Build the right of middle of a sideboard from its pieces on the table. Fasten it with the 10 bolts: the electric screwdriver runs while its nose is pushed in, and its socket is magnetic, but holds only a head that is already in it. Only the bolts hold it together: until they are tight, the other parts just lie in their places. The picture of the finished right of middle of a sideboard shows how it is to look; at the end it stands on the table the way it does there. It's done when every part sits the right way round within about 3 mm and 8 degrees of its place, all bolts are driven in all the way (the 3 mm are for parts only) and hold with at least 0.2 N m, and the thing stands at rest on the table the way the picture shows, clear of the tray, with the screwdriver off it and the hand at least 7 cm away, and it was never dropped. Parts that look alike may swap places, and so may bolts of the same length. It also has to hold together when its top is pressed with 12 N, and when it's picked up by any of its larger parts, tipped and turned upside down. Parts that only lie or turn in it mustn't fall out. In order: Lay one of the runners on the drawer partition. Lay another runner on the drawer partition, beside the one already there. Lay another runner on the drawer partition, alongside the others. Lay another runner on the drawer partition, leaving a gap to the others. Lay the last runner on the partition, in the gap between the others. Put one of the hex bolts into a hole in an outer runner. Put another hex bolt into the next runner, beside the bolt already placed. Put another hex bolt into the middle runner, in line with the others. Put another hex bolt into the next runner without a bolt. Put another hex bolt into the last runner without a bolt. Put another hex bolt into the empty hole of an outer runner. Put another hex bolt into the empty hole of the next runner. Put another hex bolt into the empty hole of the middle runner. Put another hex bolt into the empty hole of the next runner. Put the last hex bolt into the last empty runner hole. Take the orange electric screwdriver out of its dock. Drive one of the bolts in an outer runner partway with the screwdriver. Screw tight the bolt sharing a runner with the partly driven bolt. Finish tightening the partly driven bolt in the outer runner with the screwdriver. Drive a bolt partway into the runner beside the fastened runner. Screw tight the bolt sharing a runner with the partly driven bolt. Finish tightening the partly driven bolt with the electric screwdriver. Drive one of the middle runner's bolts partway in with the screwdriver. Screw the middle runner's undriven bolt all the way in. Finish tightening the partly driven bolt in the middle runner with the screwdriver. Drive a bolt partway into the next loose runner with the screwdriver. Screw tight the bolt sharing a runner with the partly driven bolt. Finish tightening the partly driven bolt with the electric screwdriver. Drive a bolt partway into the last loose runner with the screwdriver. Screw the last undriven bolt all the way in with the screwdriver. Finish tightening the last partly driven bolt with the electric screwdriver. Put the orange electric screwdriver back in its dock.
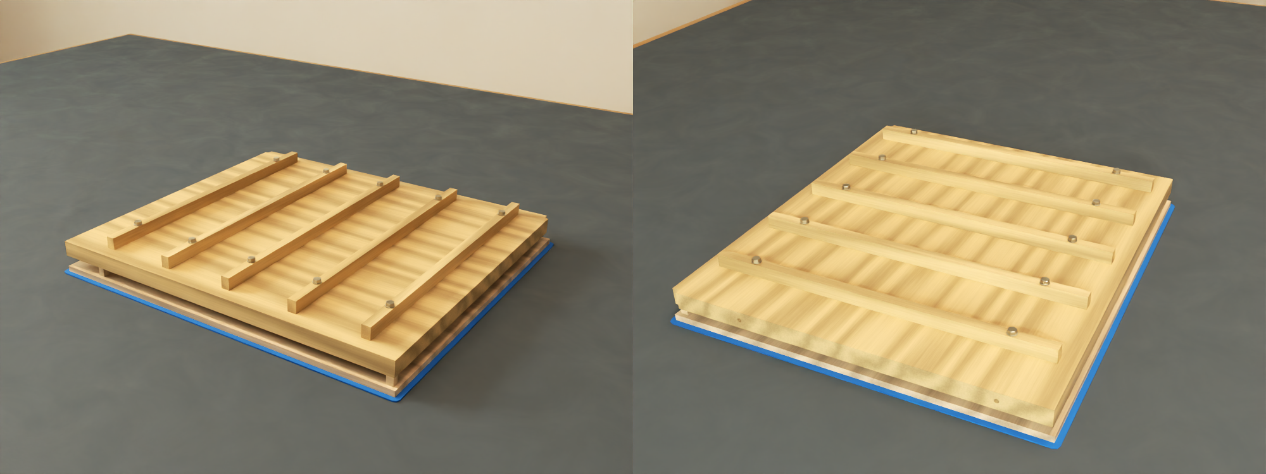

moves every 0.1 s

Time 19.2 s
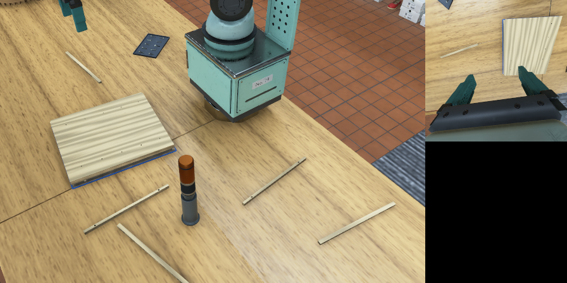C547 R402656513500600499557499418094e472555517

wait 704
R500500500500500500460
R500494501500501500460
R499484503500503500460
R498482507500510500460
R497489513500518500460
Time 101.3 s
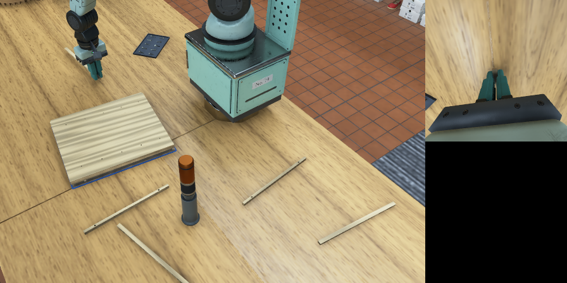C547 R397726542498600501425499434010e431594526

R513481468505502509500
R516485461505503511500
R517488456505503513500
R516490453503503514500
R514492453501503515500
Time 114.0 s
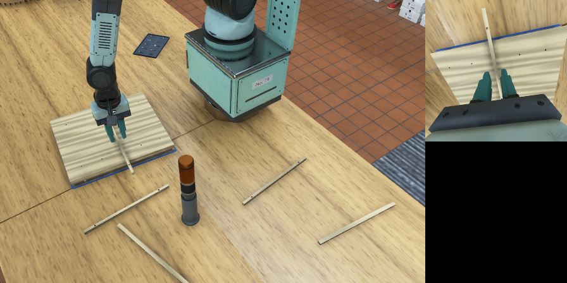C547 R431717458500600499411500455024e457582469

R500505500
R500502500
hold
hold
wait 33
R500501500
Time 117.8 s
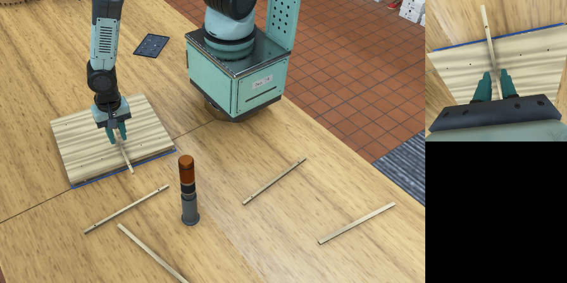C547 R430718458499600500411500455024e457583468

R500503500
R500504500
R500505500
R500505500
R500505501
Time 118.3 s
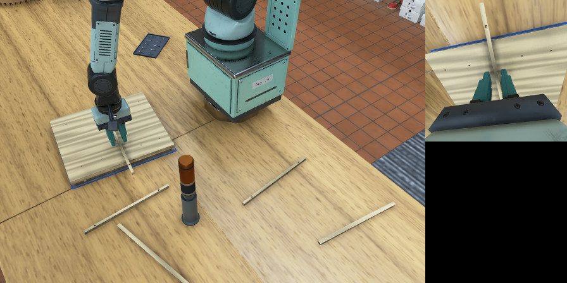C547 R430721458499600500411500455024e456585468

R500505501
R500505500
R499505500
R499505500
R500505500
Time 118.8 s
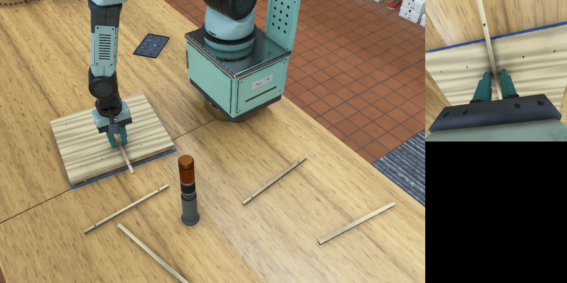C547 R430724458499600500411500455024e455587467

R500504501
R500503501
hold
hold
R500500500500500500497
hold
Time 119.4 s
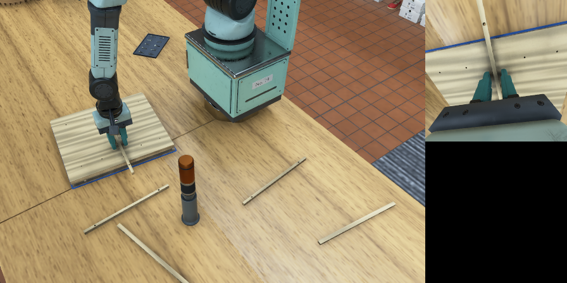C547 R430725458499600500411500455023e454588467

R500500500500500500497
R500500500500500500497
hold
R500500500500500500497
hold
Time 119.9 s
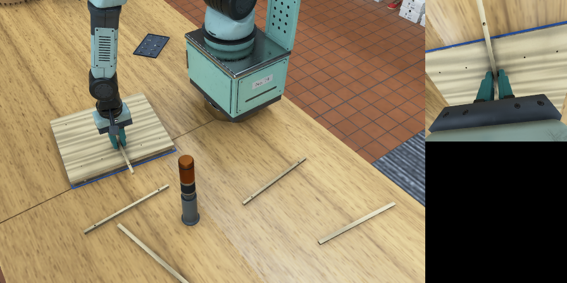C547 R430725458499600500411500455015e454588467

R500500500500500500497
hold
R500500500500500500497
hold
R500500500500500500497
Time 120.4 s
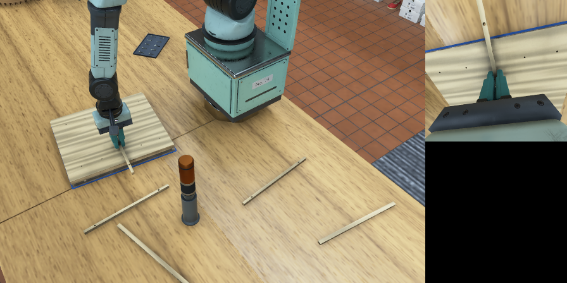C547 R430725458499600500411500455008e454588467

hold
hold
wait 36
R499498502
R497493506
R492492513
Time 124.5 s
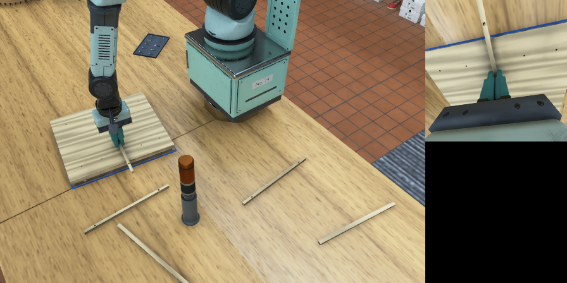C547 R430723459499600500411500455006e454587468

R487495521
R485499525
R487500524
R490502520
R493504513
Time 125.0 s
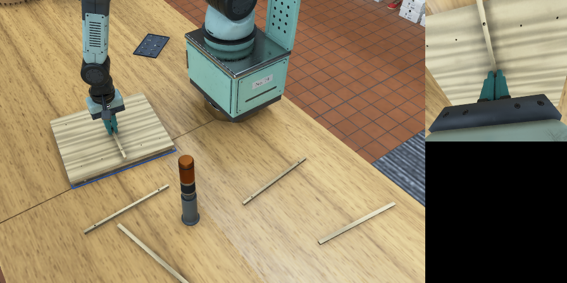C547 R423722471499600500411500455006e448586477

R496506506
R498505502
R500503501
R500503500
hold
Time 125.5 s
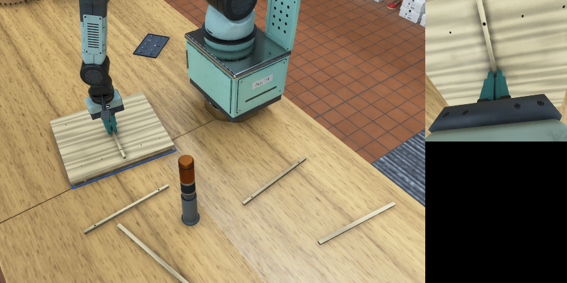C547 R422725473499600500411500455006e446588478

hold
hold
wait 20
R500502500500500500508
hold
hold
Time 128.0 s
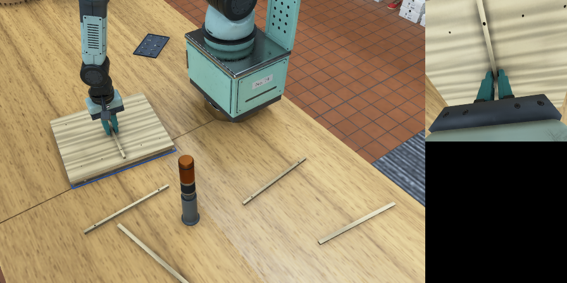C547 R422725473500600501411500455014e446588478

hold
hold
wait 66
R500496499500499500500
R501487497500498500500
R503481491500494500500
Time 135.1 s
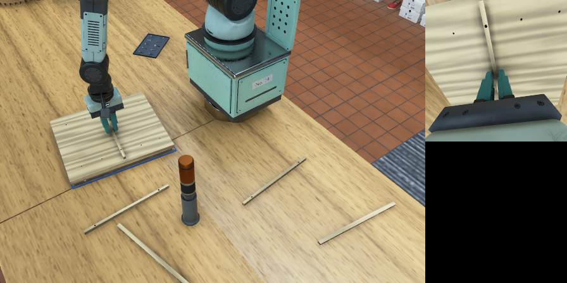C547 R422721472499600500412500453014e447586478

R506483480500486500500
R509488471500479500510
R511491466500475500500
R512493466500474500500
R512496466500474499500
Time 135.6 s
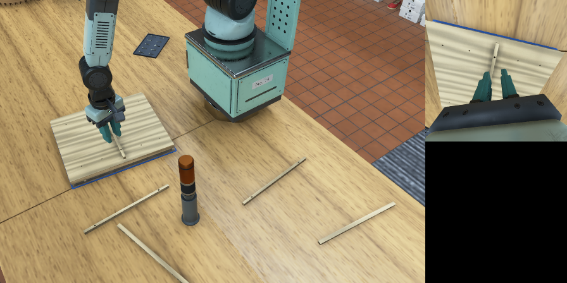C547 R428716456499600500439500421024e456582471

R511498465500474499500
R511499465500474500500
R512500464500473500500
R512501464500473500500
R512502465499473500500
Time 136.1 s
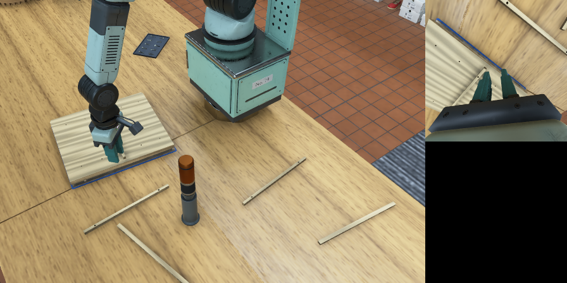C547 R434716437500600500484500401024e461584463

R512504465499473500500
R511505465500474500500
R512505463500473500500
R512506464500473500500
R512508466500475500500
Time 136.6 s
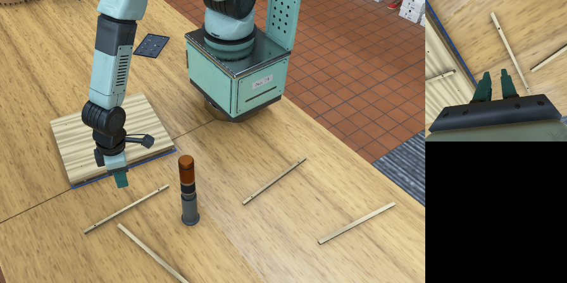C547 R440718418500600500533500406024e464591456

R510510469500477500500
R508510473499480500500
R505509480499486500500
R504511487500491500500
R501511495500496500500
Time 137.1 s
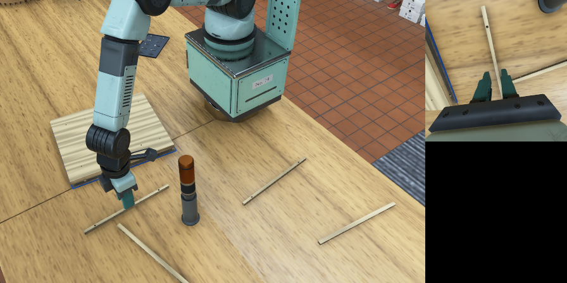C547 R443724406500600500558500419024e464599450

R500508498
hold
R500501500
hold
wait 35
R500502500
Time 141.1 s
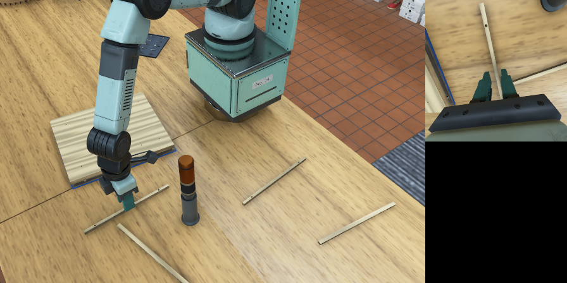C547 R443726406500600499558499419024e464601449

R500504500
R500505500
R500506500
R500506501
R500506501
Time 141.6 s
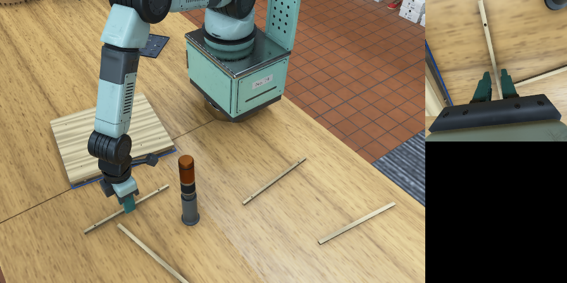C547 R443728406500600499558499419024e463603449

R500505500
R500505500
R500505500
R500505500
R501504500
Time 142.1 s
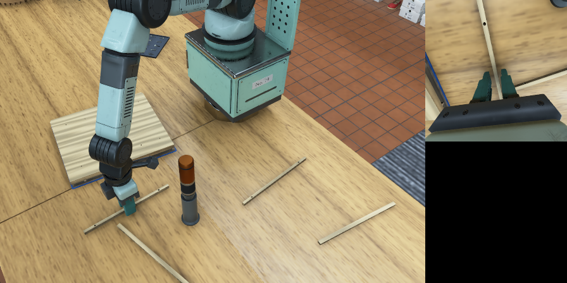C547 R443731406500600499558499419024e463605448

hold
hold
R499500500500499500497
hold
R500500500500500500497
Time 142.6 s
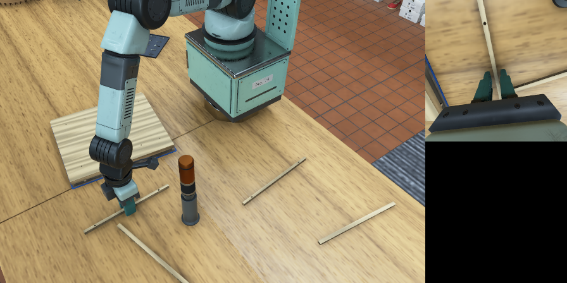C547 R443732406500600499559499419020e463606448

R500500500500500500497
hold
R500500500500500500497
hold
R500500500500500500497
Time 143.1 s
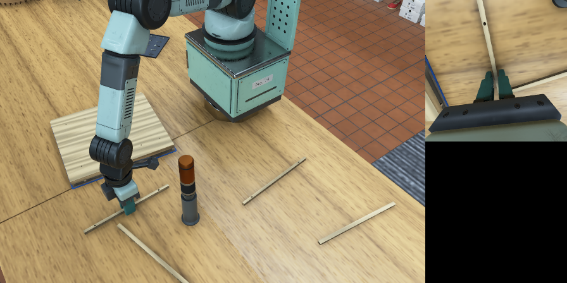C547 R443732406500600499559499419012e463606448

hold
R500500500500500500497
hold
R500500500500500500497
hold
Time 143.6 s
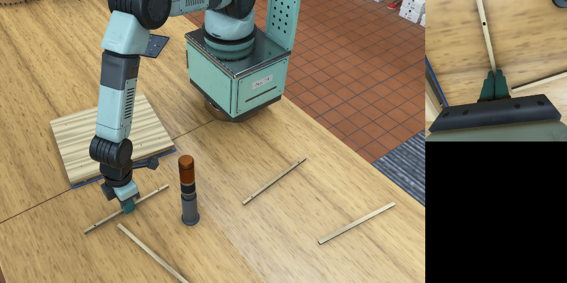C547 R443732406500600499559499419006e463606448

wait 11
R500498501
R500489501
R498480503500498500500
R493474512500492500500
R488473522500485500500
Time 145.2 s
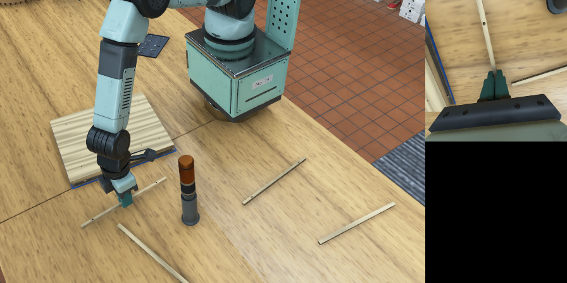C547 R442724409500600499563499422006e463599451

R483475530500479500500
R480480535500476500500
R478483537500475500500
R478486537501475500500
R478489537501474500500
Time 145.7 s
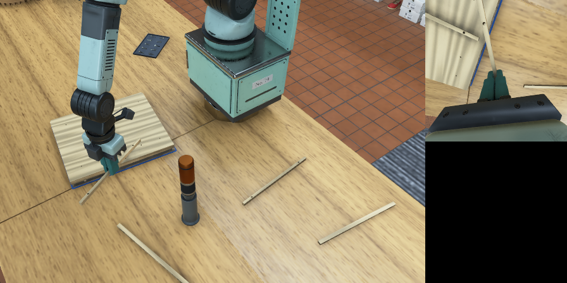C547 R431714427500600499590499456006e454588468

R478491537500474500500
R479494536500475500500e479494537
R479496536500475500500
R478498537500475500500
R479501537500476500500
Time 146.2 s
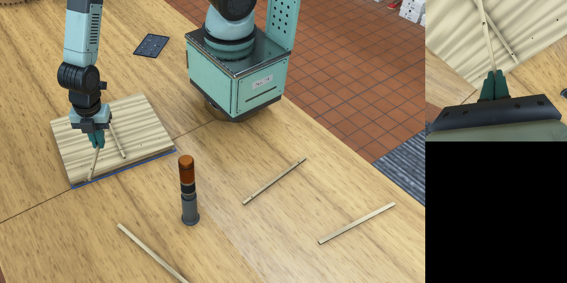C547 R420710447500600499600500503006e443585488

R479504536500476500500
R481506534500478500500
R484506528500481500500
R488507522500485500500
R492507514501490500500
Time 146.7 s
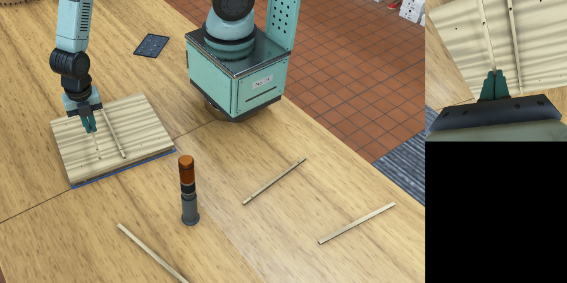C547 R411713464501600499592499540006e436588503

R494507509501494500500
R497506504
R499504502
hold
hold
